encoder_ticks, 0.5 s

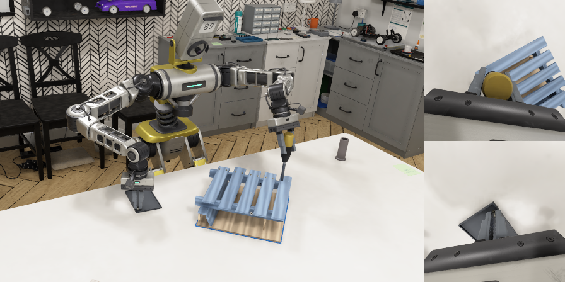R joints 50 75 -60 101 -101 83 56, 396 -409 20, 0 1 -100, -54 -84 -1, 7. L joints 100 17 -89 69 -103 81 -127, 615 78 225, 44 0 -90, 0 -100 0, 36. Torso joints 325. Base. Camera 1645 -1066 944, -72 55 -42, 58 81 7
2616,2906,1365,3195,901,2989,2686,7,3190,2246,1037,2837,878,2974,599,36,325,0,0,2048

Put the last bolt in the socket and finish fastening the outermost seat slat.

2615,2900,1361,3232,891,2999,2676,10,3183,2245,1032,2835,875,2969,598,26,325,0,0,2048
